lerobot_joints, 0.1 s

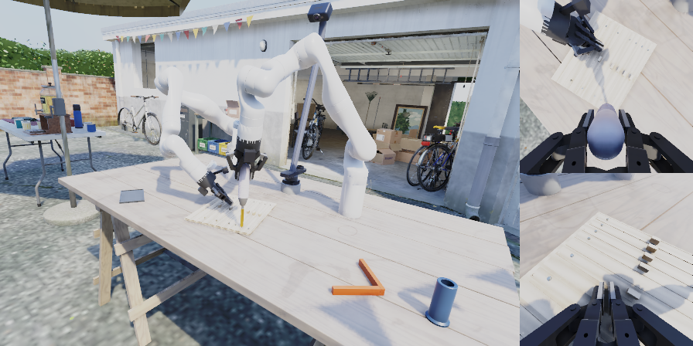R joints -10 60 -34 99 -13 51 135, 379 -78 36, -49 52 -70, 67 74 8, 6. L joints 40 38 40 82 -40 83 -41, 488 95 209, -22 -27 -94, -74 67 -2, 36. Camera 1170 656 466, -78 -57 -27, -60 80 6
{"right_j1.pos": -10.3, "right_j2.pos": 60.4, "right_j3.pos": -34.0, "right_j4.pos": 99.1, "right_j5.pos": -13.1, "right_j6.pos": 50.7, "right_j7.pos": 135.5, "right_grip.pos": 8, "left_j1.pos": 39.7, "left_j2.pos": 38.0, "left_j3.pos": 39.7, "left_j4.pos": 82.4, "left_j5.pos": -40.0, "left_j6.pos": 83.2, "left_j7.pos": -41.0, "left_grip.pos": 42}

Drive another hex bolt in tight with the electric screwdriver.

{"right_j1.pos": -10.3, "right_j2.pos": 61.0, "right_j3.pos": -33.8, "right_j4.pos": 99.5, "right_j5.pos": -12.9, "right_j6.pos": 49.4, "right_j7.pos": 135.9, "right_grip.pos": 10, "left_j1.pos": 39.8, "left_j2.pos": 37.8, "left_j3.pos": 39.7, "left_j4.pos": 82.6, "left_j5.pos": -39.9, "left_j6.pos": 83.2, "left_j7.pos": -41.0, "left_grip.pos": 0}
